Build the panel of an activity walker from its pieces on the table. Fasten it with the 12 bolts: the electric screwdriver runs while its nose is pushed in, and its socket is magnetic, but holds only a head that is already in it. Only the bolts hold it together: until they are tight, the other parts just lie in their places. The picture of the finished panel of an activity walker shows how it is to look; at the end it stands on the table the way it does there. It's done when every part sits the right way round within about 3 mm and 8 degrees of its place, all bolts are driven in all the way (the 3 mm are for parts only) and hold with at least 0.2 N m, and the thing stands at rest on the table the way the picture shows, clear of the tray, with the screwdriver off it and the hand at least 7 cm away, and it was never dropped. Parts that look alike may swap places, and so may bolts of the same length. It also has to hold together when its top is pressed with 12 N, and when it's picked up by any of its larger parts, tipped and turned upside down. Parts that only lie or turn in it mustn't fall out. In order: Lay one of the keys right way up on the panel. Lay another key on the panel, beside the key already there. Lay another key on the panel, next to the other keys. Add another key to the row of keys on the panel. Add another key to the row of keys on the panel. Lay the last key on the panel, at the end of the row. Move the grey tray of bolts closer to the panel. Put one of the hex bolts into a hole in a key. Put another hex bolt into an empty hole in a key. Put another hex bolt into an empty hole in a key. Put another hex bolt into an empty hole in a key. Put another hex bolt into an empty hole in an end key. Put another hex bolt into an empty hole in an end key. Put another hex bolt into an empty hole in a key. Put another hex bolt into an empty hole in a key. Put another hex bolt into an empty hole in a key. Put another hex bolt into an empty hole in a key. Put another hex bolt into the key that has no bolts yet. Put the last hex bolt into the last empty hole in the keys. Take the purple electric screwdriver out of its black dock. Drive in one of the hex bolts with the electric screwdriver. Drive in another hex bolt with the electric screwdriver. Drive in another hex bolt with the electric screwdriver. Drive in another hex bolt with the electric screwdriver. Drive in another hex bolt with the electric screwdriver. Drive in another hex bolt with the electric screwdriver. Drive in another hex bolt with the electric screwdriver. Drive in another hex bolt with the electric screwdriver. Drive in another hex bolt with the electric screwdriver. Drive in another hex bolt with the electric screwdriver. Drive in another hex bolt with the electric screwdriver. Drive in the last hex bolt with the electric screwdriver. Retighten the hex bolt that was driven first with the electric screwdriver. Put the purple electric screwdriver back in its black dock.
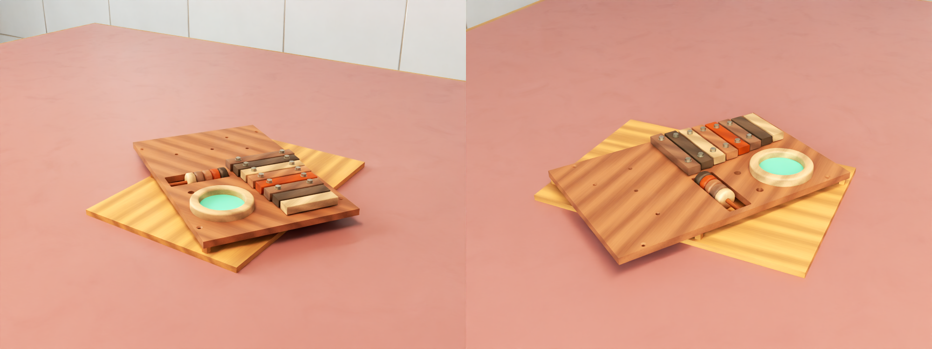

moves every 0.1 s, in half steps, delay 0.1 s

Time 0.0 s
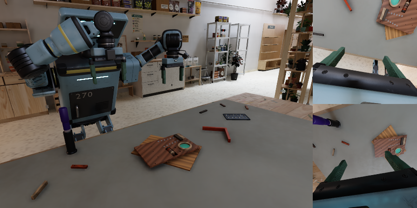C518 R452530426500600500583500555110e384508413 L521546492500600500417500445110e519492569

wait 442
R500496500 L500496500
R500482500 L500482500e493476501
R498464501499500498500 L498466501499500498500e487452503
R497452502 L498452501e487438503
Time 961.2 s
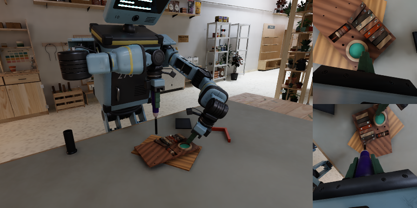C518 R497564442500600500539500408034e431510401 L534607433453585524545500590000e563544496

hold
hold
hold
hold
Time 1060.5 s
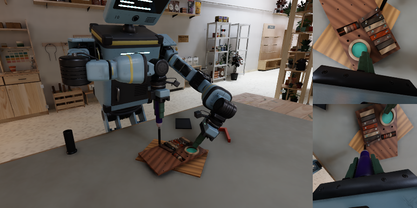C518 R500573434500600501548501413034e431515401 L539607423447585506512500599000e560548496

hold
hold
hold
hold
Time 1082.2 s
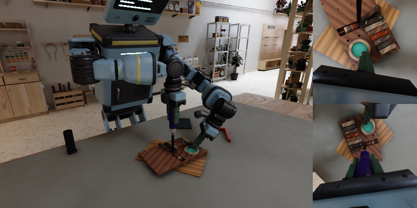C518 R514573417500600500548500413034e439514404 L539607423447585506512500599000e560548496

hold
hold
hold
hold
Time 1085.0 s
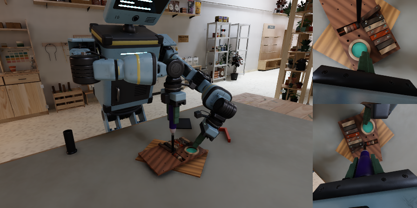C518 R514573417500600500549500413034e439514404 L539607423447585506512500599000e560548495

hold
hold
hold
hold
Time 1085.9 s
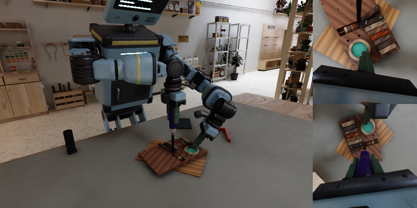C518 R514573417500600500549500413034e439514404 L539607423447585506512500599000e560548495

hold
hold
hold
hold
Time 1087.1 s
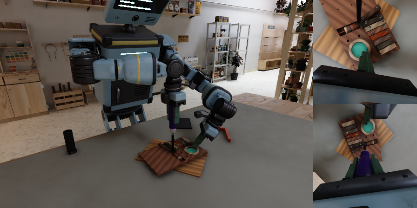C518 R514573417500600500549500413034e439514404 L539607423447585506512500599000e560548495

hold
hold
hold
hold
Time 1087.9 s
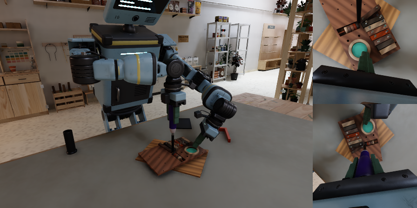C518 R514573417500600500549500413034e439514404 L539607423447584506512500599000e560548495

hold
hold
hold
hold
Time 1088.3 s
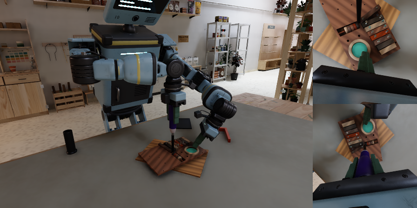C518 R514573417500600500549500413034e439514404 L539607423447584506512500599000e560548495

hold
hold
hold
hold
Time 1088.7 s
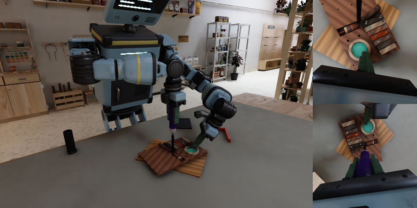C518 R514573417500600500549500413034e439514404 L539607423447585506512500599000e560548495

hold
hold
hold
hold
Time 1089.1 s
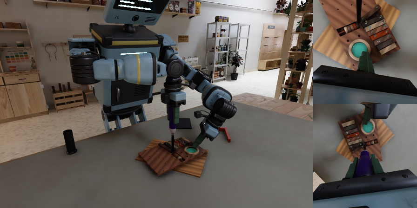C518 R514573417500600500549500413034e439514404 L539607423447584506512500599000e560548495

hold
hold
hold
hold
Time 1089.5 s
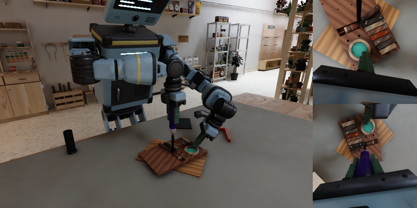C518 R514573417500600500549500413034e439514404 L539607423447584506512500599000e560548495

hold
hold
hold
hold
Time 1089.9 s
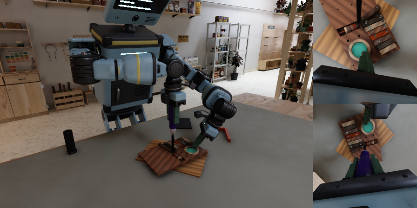C518 R514573417500600500549500413034e439514404 L539607423447584506512500599000e560548495

hold
hold
hold
hold
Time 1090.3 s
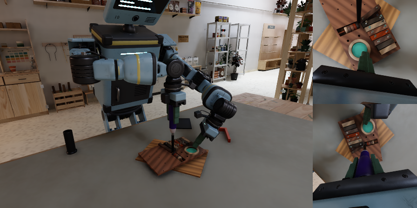C518 R514573417500600500549500413034e439514404 L539607423447584506512500599000e560548495

hold
hold
hold
hold
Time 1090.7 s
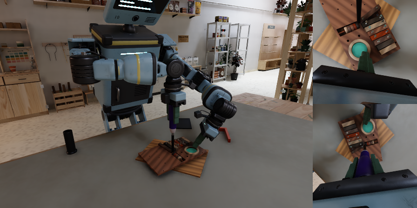C518 R514573417500600500549500413034e439514404 L539607423447585506512500599000e560548495

hold
hold
hold
hold
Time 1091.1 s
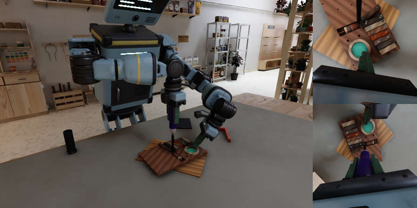C518 R514573417500600500549500413034e439514404 L539607423447584506512500599000e560548495

hold
hold
hold
R500498497
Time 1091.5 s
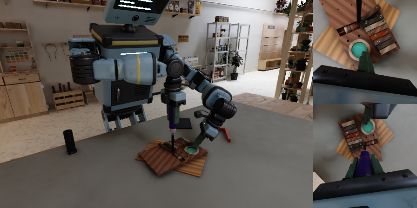C518 R514573417500600500549500413034e439514404 L539607423447584506512500599000e560548495

hold
hold
R500498500
R500494500
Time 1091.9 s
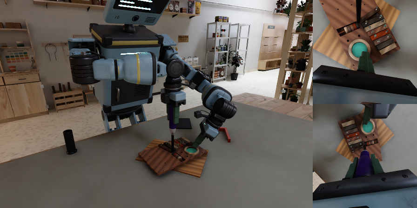C518 R514572417500600500549500413034e438514404 L539607423447584506512500599000e560548496

R502492499
R496488501
R488486507
R478488517
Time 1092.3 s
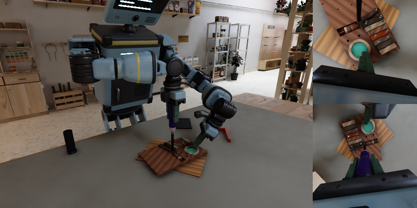C518 R514571417500600500549500413034e438513403 L539607423447584506512500599000e560548495

R468494528
R461498531
R459500532
R467502526
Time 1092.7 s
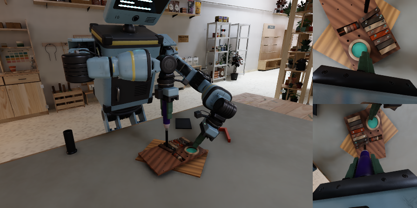C518 R506569424501600500548500413034e431513401 L539607423447584506512500599000e560548495

R478502517
R488500507
hold
hold
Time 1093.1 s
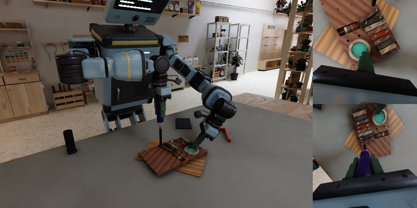C518 R501569427500600500548500413034e429513400 L539607423447585506512500599000e560548495

hold
hold
hold
hold
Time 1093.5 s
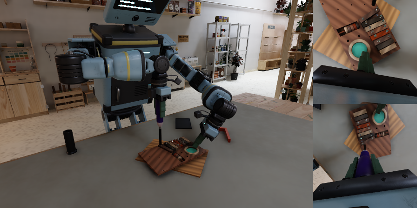C518 R501569427500600500548500413034e429513400 L539607423447584506512500599000e560548495

hold
hold
hold
hold
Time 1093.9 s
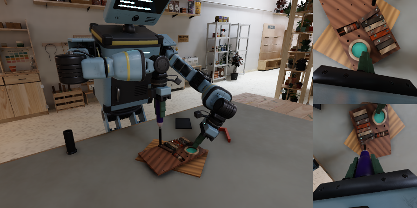C518 R501569427500600500549500413034e429513400 L539607423447584506512500599000e560548495

hold
hold
hold
hold
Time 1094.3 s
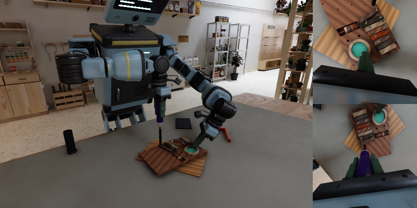C518 R501569427500600500549500413034e429513400 L539607423447584506512500599000e560548495

hold
hold
hold
hold
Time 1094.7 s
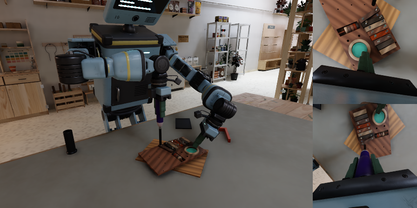C518 R501569427500600500549500413034e429513400 L539607423447584506512500599000e560548495

hold
hold
hold
hold
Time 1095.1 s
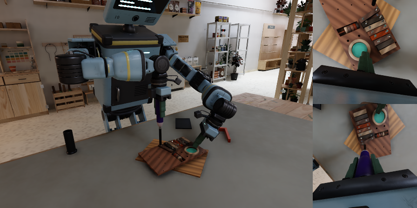C518 R501569427500600500549500413034e429513400 L539607423447584506512500599000e560548495

hold
hold
hold
hold
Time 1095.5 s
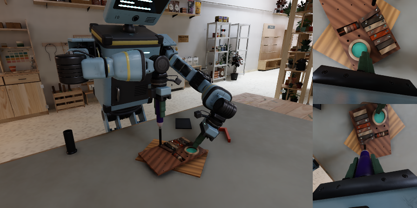C518 R501569427500600500549500413034e429513400 L539607423447584506512500599000e560548495

hold
hold
hold
hold
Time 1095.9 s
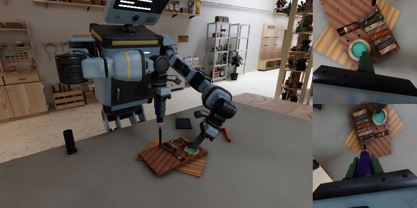C518 R501569427500600500549500413034e429513400 L539607423447584506512500599000e560548495

hold
hold
hold
hold
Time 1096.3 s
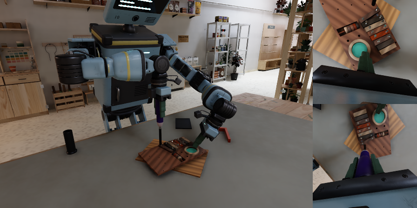C518 R501569427500600500549500413034e429513400 L539607423447584506512500599000e560548495

hold
hold
hold
hold
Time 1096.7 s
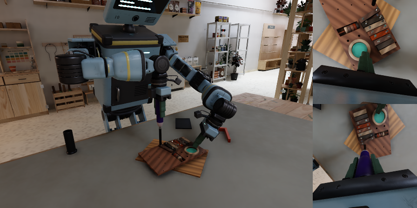C518 R501569427500600500549500413034e429513400 L539607423447584506512500599000e560548495

hold
hold
hold
hold
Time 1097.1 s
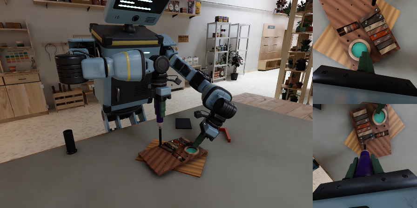C518 R501569427500600500549500413034e429513400 L539607423447584506512500599000e560548495

hold
hold
hold
hold
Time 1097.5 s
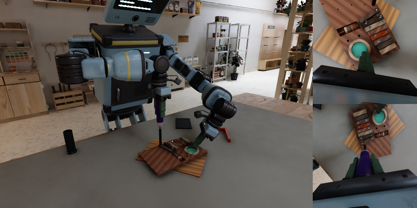C518 R501569427500600500549500413034e429513400 L539607423447584506512500599000e560548495

hold
hold
hold
hold
